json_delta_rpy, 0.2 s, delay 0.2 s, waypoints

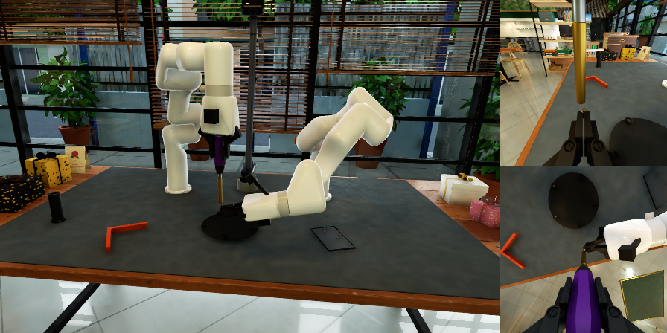R 565 -25 328, -1 0 -100, 28 96 -1, 29. L 561 1 141, 0 -98 -19, -100 0 0, 2. Camera 1378 136 528, -95 -9 -29, -10 100 2

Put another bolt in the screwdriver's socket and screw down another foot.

{"right": {"position": {"x": -3.4, "y": 1.8, "z": -10.6}, "rotation": {"roll": 0.0, "pitch": 0.0, "yaw": -0.4}, "grip": 0.00}, "left": {"position": {"x": 0.0, "y": -0.1, "z": 0.1}, "rotation": {"roll": 0.1, "pitch": 0.4, "yaw": 0.1}, "grip": 0.00}}
